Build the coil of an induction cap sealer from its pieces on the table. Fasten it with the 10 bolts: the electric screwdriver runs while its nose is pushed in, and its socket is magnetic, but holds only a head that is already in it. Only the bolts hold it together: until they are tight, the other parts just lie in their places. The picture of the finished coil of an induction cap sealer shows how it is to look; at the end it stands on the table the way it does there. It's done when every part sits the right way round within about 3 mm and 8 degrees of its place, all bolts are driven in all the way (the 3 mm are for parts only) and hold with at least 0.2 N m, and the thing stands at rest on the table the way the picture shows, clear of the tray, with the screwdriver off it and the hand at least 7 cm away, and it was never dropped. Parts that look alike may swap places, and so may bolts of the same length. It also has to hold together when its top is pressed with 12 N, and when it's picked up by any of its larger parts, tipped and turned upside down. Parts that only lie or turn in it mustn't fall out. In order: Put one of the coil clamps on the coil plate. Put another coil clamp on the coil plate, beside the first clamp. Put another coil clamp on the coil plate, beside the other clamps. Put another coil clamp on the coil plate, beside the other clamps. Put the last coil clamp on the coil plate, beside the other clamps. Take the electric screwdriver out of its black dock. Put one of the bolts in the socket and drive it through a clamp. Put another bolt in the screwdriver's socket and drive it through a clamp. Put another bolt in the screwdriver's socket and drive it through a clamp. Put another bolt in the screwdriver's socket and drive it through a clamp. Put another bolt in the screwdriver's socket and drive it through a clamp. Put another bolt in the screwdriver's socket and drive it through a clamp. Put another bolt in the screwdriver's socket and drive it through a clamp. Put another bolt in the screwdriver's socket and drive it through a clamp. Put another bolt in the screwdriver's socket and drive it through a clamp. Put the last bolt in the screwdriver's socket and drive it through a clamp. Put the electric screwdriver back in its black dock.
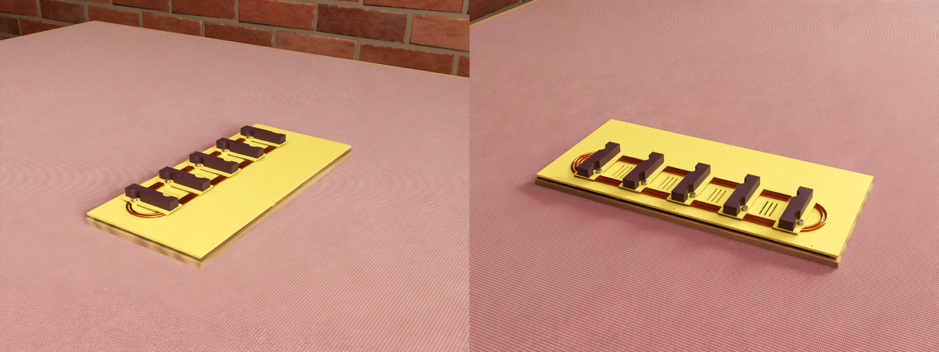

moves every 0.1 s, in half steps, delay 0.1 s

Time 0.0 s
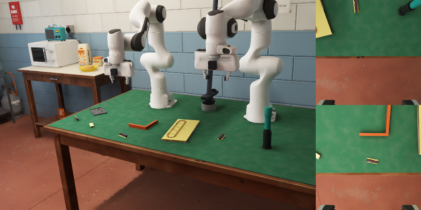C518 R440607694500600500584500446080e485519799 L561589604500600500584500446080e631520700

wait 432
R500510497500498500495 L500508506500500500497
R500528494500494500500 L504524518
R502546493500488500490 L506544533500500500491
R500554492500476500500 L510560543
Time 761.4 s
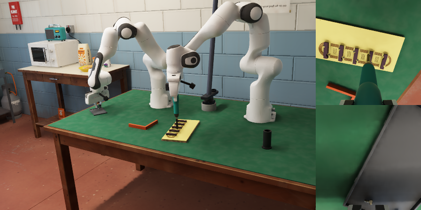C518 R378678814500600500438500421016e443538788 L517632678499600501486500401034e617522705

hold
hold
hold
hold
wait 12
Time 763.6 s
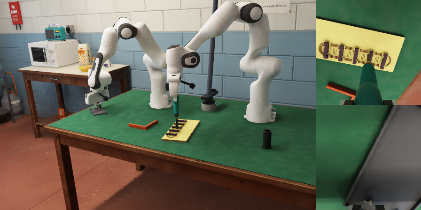C518 R378678814500600500438500421016e443538788 L517632678499600500486500401034e617522705

R499514499 L499504499
L499504499
R500502500 L499504501
R501500501500500500484 L499502501
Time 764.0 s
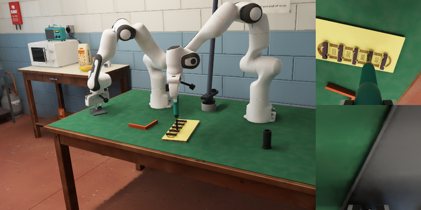C518 R378681813500600500438500422016e441540788 L516633678499600501486500401034e616523705

L500504500
R500500500
hold
R501502499
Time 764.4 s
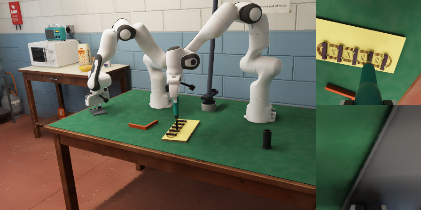C518 R378680813500600500438500422006e441540788 L516634678499600501486500401034e616523704

R500496494
R499492490
R496498487
R496510490
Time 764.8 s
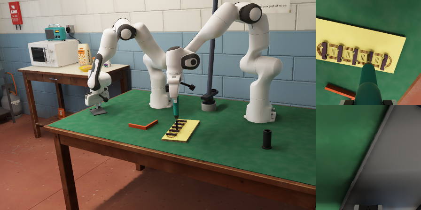C518 R378680813500600500438500422002e442539788 L516634678499600501486500401034e616523704

R497510494
R499506499500500500515
hold
hold
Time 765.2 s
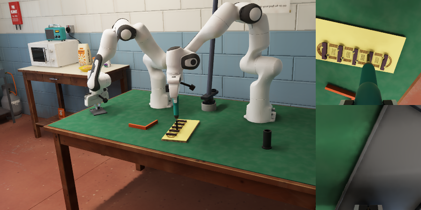C518 R377680811500600500438500422002e441540787 L516634678499600501486500401034e616523704

hold
hold
hold
R500500500
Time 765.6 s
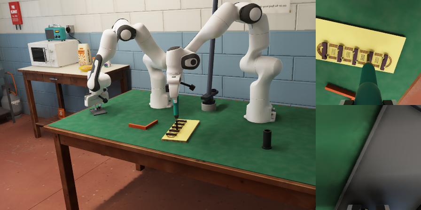C518 R377681811500600500438500422017e441540786 L516634678499600501486500401034e616523704

R500490503
R501484504499504501503
R500486503499514501503
R501496501500524500495
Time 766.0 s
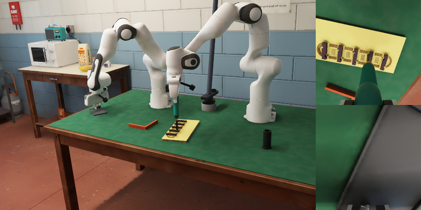C518 R377679811500600500437500423020e442539787 L516634678499600501486500401034e616523704

R501500501500532500500
R501500501500536500500
R500500500500538500500
R501498501501538499500
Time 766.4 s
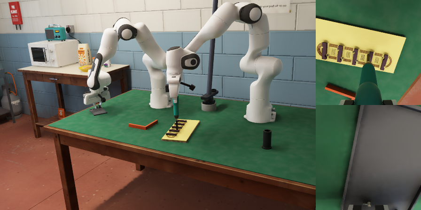C518 R377678812500600500421500439015e443539786 L516634678499600501486500401034e616523704

R501500501501536499500
R500500500500536500500
R500500503500536500503
R500498503500536500500
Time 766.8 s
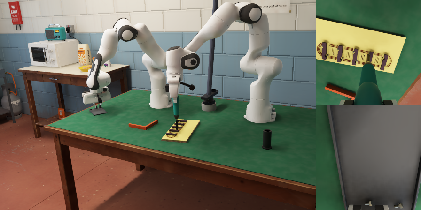C518 R378678812500600500408500460015e444540783 L516634678499600501486500401034e616523704

R500500503500536500500
R500500500500536500494
R501500501500536500500
R500500503500536500500e505506485
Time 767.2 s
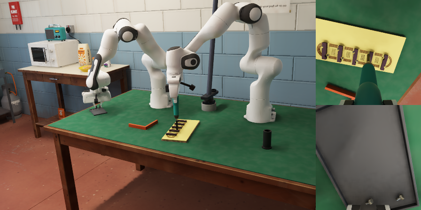C518 R378678812500600500400500491018e444540781 L516634678499600501486500401034e616523704

R500500503500536500504
R501500501500536500500
R501500501500536500500
R501502501500536500500
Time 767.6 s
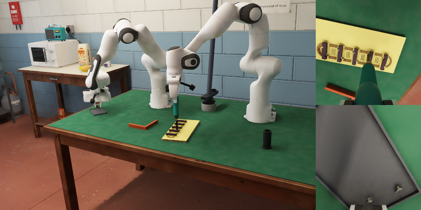C518 R378678813500600500402500519011e445542778 L516634678499600501486500401034e616523704

R500502503500536500500
R500500503500536500503
R501500501500534500500
R501500501500530500496
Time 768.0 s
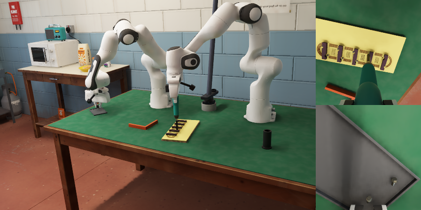C518 R378678814500600500411500546013e445543776 L516634678499600501486500401034e616523704

R501500501500524500500
R500498503500516500500
hold
hold
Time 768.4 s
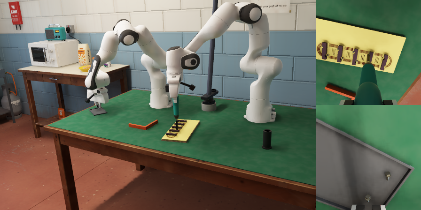C518 R378678814500600500421500562008e445543775 L516634678499600501486500401034e616523704

hold
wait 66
R501502501
R506506503500502500500
R507510504
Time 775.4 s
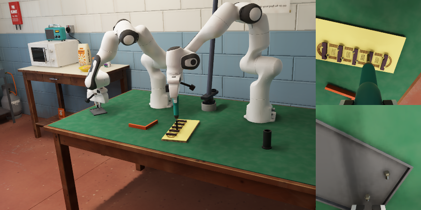C518 R378678814500600500421500562008e445543775 L516634678499600501486500401034e616523704

R504514501
R501512499
R501508499
R500504500
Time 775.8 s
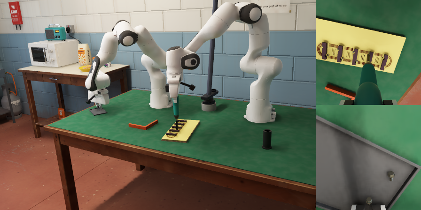C518 R379681815500600500422500563008e444545775 L516634678499600501486500401034e616523704

hold
R500502500
hold
hold
hold
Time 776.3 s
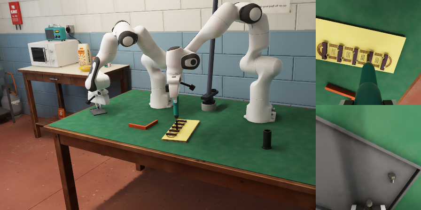C518 R379681814500600500422500563008e443545775 L516634678499600501486500401034e616523704

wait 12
R500500500
R501498501
hold
hold
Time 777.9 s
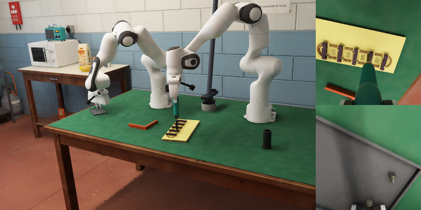C518 R379681815500600500422500563008e444545775 L516634678499600501486500401034e616523704

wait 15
L499498501
hold
L499500501
hold
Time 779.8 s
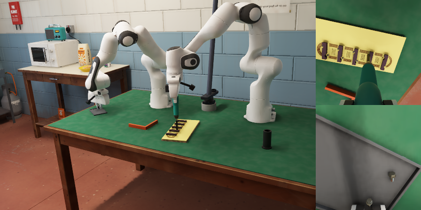C518 R379681815500600500422500563008e444545775 L516634678499600500486500401034e616523704

L500500500
L499500501
R500498500500500500492
hold
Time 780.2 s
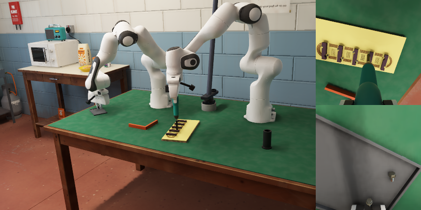C518 R379681815500600500422500563008e444545775 L516634678499600500486500401034e616523704

R499500499 L500500500
hold
hold
hold
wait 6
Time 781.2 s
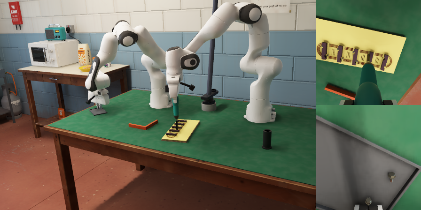C518 R379681814500600500422500563002e444545775 L516634678499600500486500401034e616523704

hold
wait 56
R500498500
R500482500
R501462499
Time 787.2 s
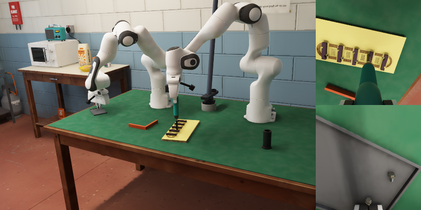C518 R379681815500600500422500563002e444545775 L516634678499600500486500401034e616523704

R510448482
R522446462501498499500
R535460438500494497500
R544482419499490493500
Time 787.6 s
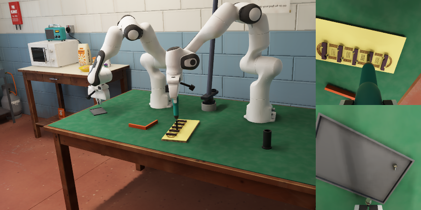C518 R382670809500600500421500562002e453537777 L516634678499600500486500401034e616523704

R549494406497484491500
R551496403496480490500
R553496408493474487500
R551498412493470484500
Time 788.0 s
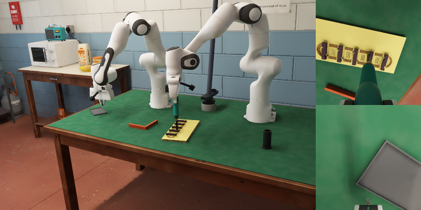C518 R393668789507600498415507552002e464531777 L516634678499600500486500401034e616523704

R550500416492468483500
R550502419489468483500
R547500425488470484500
R545496426486470486500
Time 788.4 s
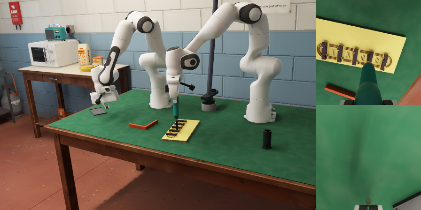C518 R404668772519598495406520529002e469529778 L516634678499600500486500401034e616523704

R548496429485468484500
R551498432485470484500e510500493
R554498435483470486500
R556498435483470486500
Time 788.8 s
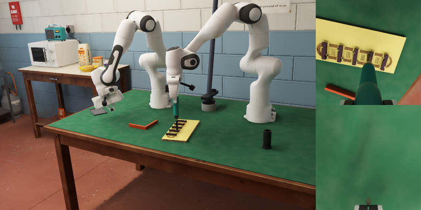C518 R415668756532594491405532504002e471528778 L516634678499600500486500401034e616523704

R558498436482472487500
R558498442482472487500
R559498446480472485500
R560496450479472487500
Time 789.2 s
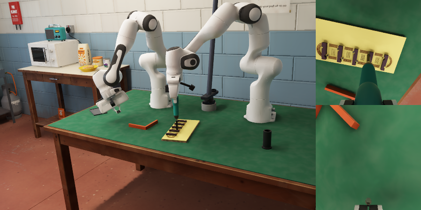C518 R427667743543589487411540479002e473528777 L516634678499600500486500401034e616523704

R562494455478472488500
R562490455476474487500
R563490459478474485500
R563492462476476487500
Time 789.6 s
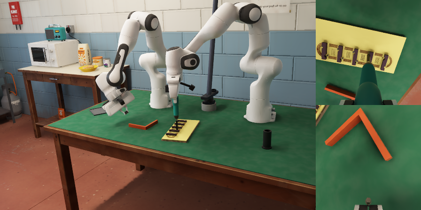C518 R439666734553583484420542457002e474528777 L516634678499600500486500401034e616523704

R569496465475476488500
R574496465475476488500
R577496470473478490500
R577496476473478490500
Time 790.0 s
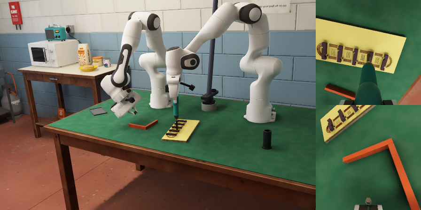C518 R457665725565574480436538433002e476528776 L516634678499600500486500401034e616523704

R581496480473478490500
R584494483472478488500
R587494486471480490500
R591494488471482490500
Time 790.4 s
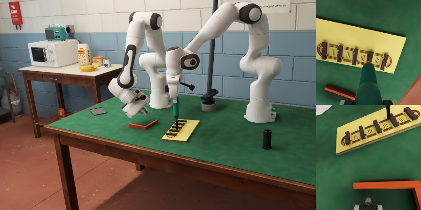C518 R474664721574564477452526416002e478528775 L516634678499600500486500401034e616523704

R596494491472482491500 L500502500
R599494493472482491500 L500506500
R602496494475486491500e530502491 L499508499
R603496489479490493500 L499510499
